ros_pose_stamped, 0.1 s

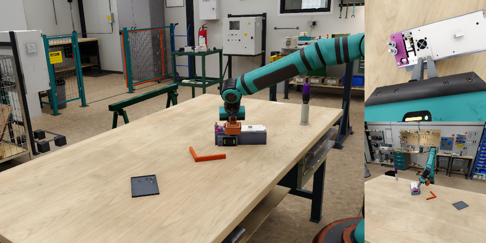R 688 -114 840, 16 -42 -89, -93 -37 1, 10. Base. Camera 182 1325 1361, 45 -84 -30, -89 -45 -5
pose: {position: {x: 0.6880, y: -0.1137, z: 0.8395}, orientation: {x: 0.806, y: -0.544, z: 0.189, w: 0.133}}
gripper: {position: 0.0100}
base: {forward: 0.0000, left: 0.0000, turn_left: 0.000}

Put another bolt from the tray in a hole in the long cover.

pose: {position: {x: 0.6889, y: -0.1138, z: 0.8643}, orientation: {x: 0.807, y: -0.544, z: 0.190, w: 0.132}}
base: {forward: 0.0000, left: 0.0002, turn_left: 0.000}
